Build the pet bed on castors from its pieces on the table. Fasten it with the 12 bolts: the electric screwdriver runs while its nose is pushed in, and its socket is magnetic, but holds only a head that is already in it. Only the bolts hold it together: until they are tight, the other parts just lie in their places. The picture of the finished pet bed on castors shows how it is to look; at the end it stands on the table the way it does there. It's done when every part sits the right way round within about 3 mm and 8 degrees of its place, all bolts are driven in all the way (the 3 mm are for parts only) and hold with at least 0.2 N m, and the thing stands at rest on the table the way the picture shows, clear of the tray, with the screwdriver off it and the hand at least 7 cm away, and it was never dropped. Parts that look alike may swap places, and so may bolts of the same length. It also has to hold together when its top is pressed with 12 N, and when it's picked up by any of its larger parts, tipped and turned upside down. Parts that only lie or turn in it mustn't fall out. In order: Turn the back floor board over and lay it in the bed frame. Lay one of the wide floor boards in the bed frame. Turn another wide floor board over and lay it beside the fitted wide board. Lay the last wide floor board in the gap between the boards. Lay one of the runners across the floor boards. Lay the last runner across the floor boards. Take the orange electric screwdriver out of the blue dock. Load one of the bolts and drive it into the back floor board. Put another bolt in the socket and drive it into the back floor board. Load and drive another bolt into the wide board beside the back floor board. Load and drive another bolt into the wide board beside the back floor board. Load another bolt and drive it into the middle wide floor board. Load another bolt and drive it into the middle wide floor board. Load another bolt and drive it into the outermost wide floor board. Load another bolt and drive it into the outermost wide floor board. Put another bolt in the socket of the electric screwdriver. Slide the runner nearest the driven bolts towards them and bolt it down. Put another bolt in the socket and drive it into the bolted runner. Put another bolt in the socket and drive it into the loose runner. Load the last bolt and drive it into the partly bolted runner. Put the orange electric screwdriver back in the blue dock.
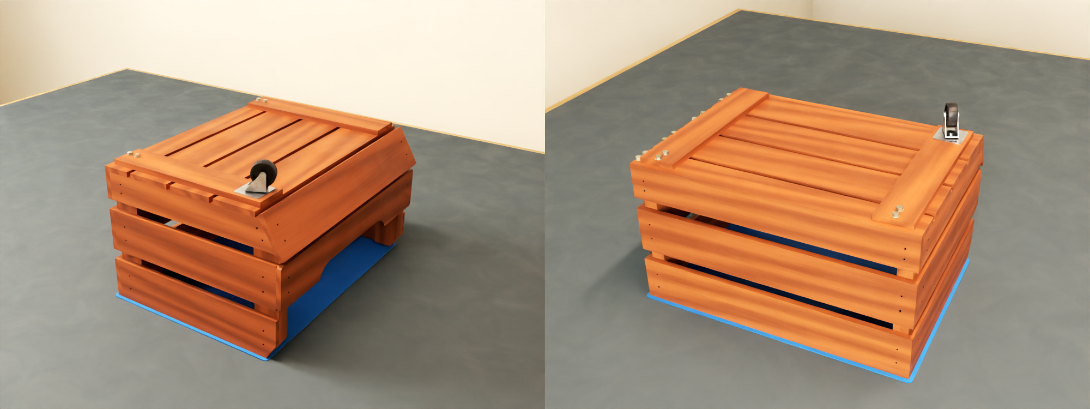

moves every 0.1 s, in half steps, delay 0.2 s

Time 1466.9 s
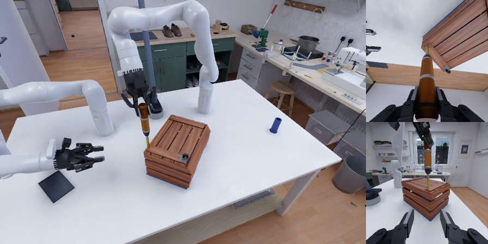C540 R419650381593515534534500406050e304598409 L465608395522587456588501547030e513540472

hold
hold
hold
hold
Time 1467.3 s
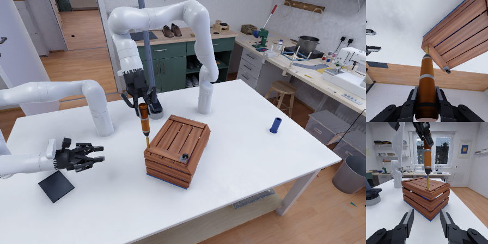C540 R419650381593515534534500406050e304598409 L465608395522587456588501547030e513540472

hold
hold
hold
hold
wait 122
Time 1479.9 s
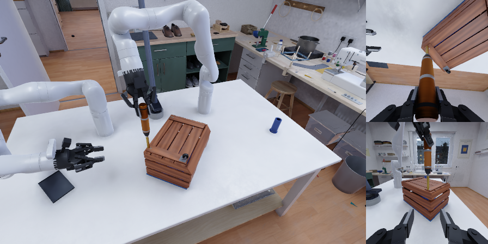C540 R419650381593515534534500406050e304598409 L465608395522587456588501547030e513540472

hold
hold
hold
hold
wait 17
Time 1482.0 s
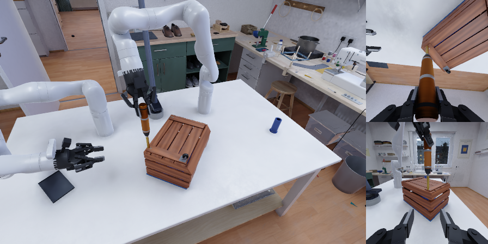C540 R419650381593515534534500406050e304598409 L465608395522587456588501547030e513540472

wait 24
L500510502
L500506500
L502498500
L502488500
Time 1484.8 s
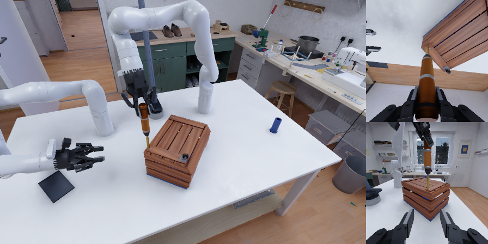C540 R419650381593515534534500406050e304598409 L465608395522587456588501547030e513540472

L506478503
L513464506502498500500
L534466514502494500500
L560482525502490502500
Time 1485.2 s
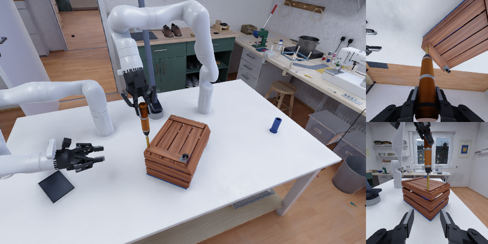C540 R419650381593515534534500406050e304598409 L466606396522588457588500547030e514540473

L582492530500488502500e565466534
L593492537502486504500
L594498543504484501500
L596500543502482502500
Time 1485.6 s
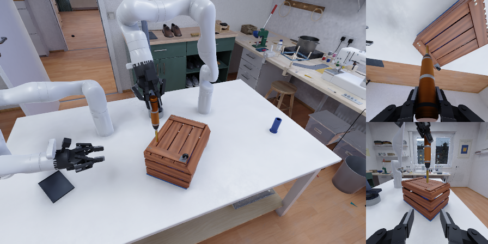C540 R419650381593515534534500406050e304598409 L479602401524588460585501553030e526533480

L594500543502484502500
L600498542504484501500
L600496544504482501500
L602496544502482502500
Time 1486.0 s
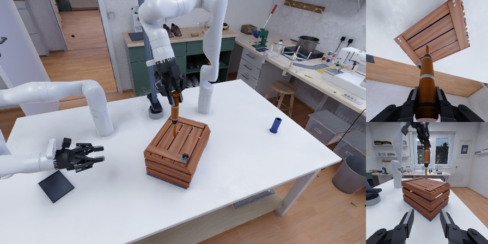C540 R419650381593515534534500406050e304598409 L500603410527589464578502563030e537527493

L600494542502484502500
L602496542502484500500
L602498542502484500500
L600500544502482500500
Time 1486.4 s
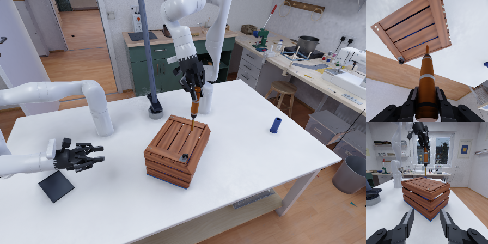C540 R419650381593515534534500406050e304598409 L519602418530590469570501571030e543524505

L598500542502482500500
L598500544502484500500
L600502540502484500500
L599506536500484500500
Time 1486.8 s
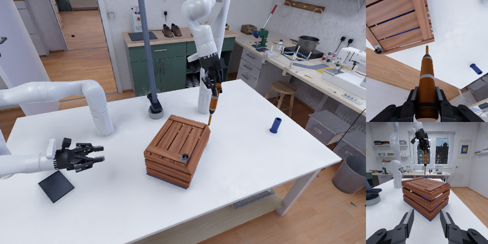C540 R419650381593515534534500406050e304599409 L544603428534590474560500580030e544523523

L599510536500482500500
L602512540500482500500
L600514540502484498500
L600512540502484498500
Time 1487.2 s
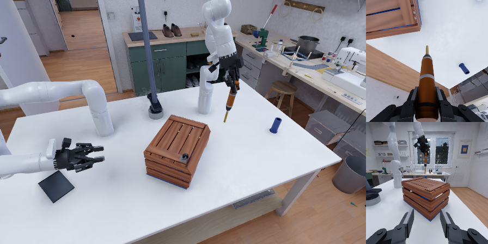C540 R419650381593515534534500406050e304598409 L565605436536591479549500587030e543523531

L598510542500484498500
L600508542500482498500
L600508540500484498500
L602512540500484498500
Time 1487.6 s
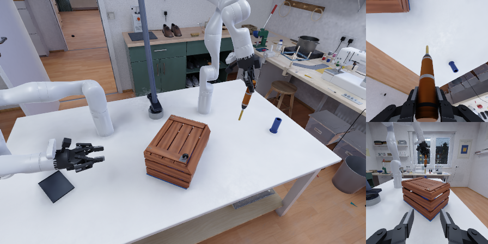C540 R419650381593515534534500406050e304598409 L587608445539590484539500592030e541524534

L600512542500484496500
L596510544500482496500
L596510544500482496500
L598512542500484496500
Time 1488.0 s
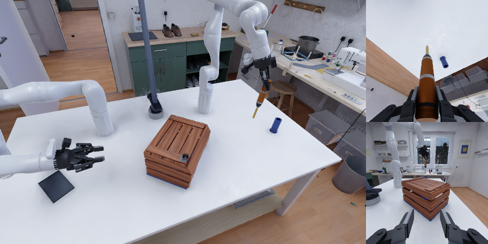C540 R419650381593515534534500406050e304598409 L609611453543590489527499596030e541523531

L597516538500484496500
L597514538498484496500
L595516537500484496500
L593516535500486496500
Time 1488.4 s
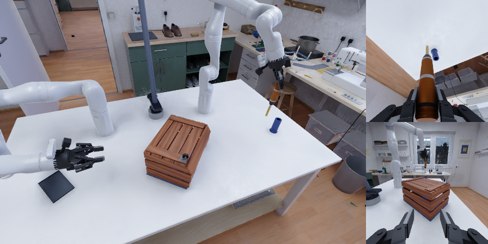C540 R419650381593515534534500406050e304598409 L627614461545589493516499599030e543523525

L572522527500490496500
L549522520498492496500
L523516509
L508508503500498500500
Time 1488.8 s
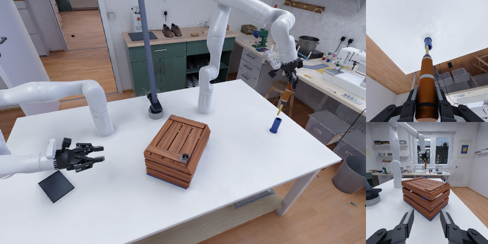C540 R419650381593515534534500406050e304598409 L646618469547588498506499600030e549523516

L500502498
L500500498
hold
hold
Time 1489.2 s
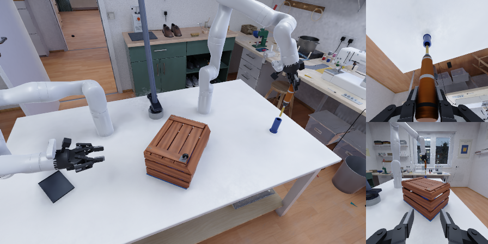C540 R419650381593515534534500406050e304598409 L650621470548588498504500600030e551523514

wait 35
L498500500
L500504500
L500512500
L500520500
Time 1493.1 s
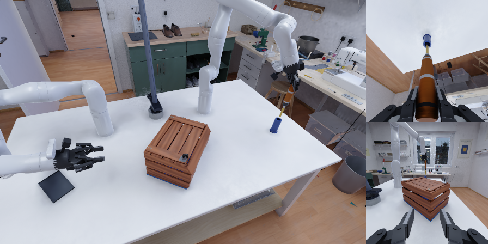C540 R419650381593515534534500406050e304598409 L650621470548588498504500600030e551524514

L498530500
L500538500
L500548502
L500552504
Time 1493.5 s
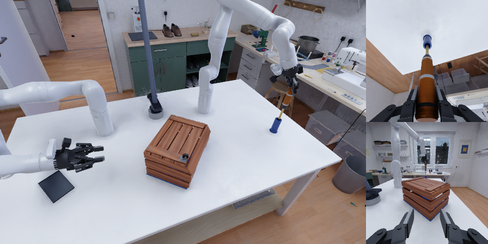C540 R419650381593515534534500406050e304598409 L649628470548588498504500600030e553524512

L499554504
L498556502
L500548500
L500540500
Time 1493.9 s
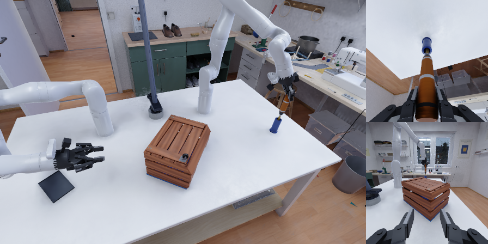C540 R419650381593515534534500406050e304598409 L650640471548588498504500600030e557525507

L500526498
L498518498
L500510498
L498510500
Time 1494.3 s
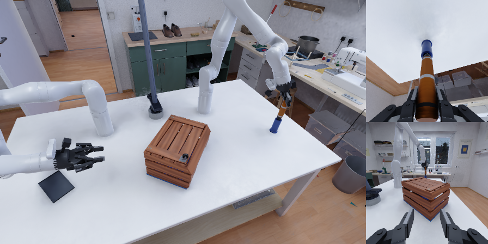C540 R419650381593515534534500406050e304598409 L650647470548588498504500600030e560526503

hold
L498502500
hold
hold
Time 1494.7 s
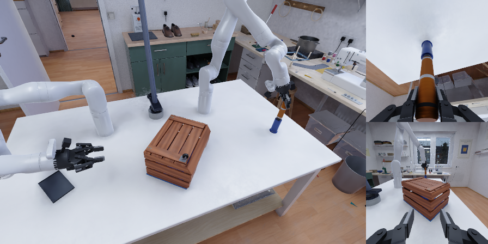C540 R419650381593515534534500406050e304598409 L650648470548588498504500600030e560526502

hold
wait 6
L500500500500500500524
hold
hold
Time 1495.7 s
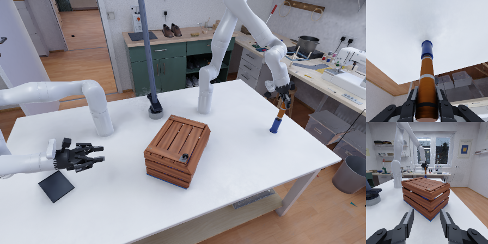C540 R419650381593515534534500406050e304598409 L650649470548587498504500600031e560526502

hold
hold
hold
hold
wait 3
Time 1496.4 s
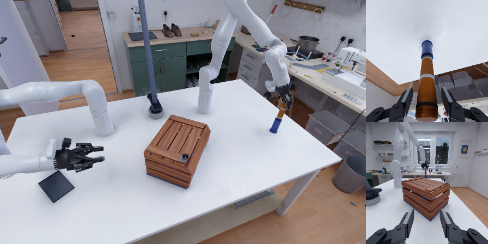C540 R419650381593515534534500406050e304598409 L650649470548588498504500600055e560526502

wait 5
L498498500
L498496498
L494484497
L486466498
L478446501
L474432503
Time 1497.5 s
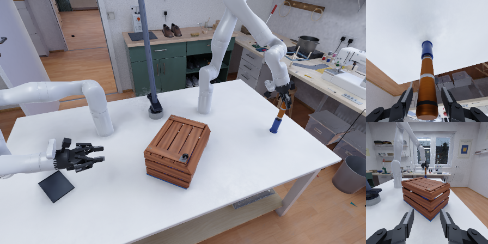C540 R419650381593515534534500406050e304598409 L649647470548588498504500600055e559526503

L474428503
L476438501
L482456498
L490476499
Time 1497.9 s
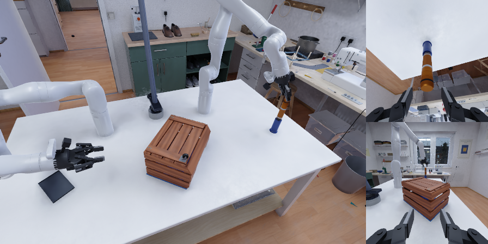C540 R419650381593515534534500406050e304598409 L643632471549587498504500600055e549523515

L498490500
hold
hold
hold
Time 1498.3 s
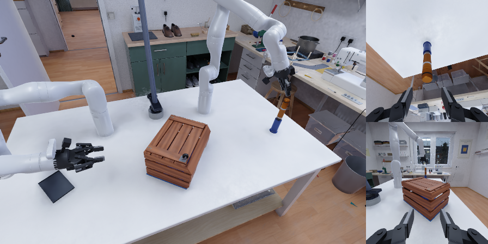C540 R419650381593515534534500406050e304598409 L641627470549587498504500600055e548523517

hold
hold
hold
hold
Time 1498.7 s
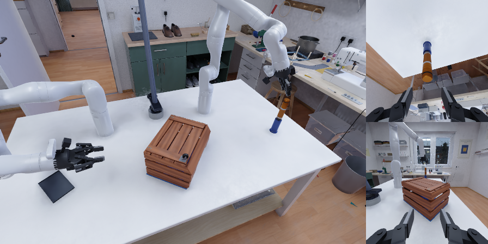C540 R419650381593515534534500406050e304598409 L641627470548587498504500600055e548523517

hold
hold
hold
hold
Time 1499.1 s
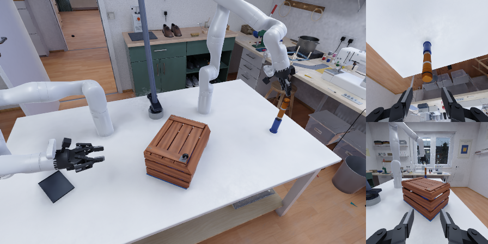C540 R419650381593515534534500406050e304598409 L641627471548588498504500600055e548523517

done
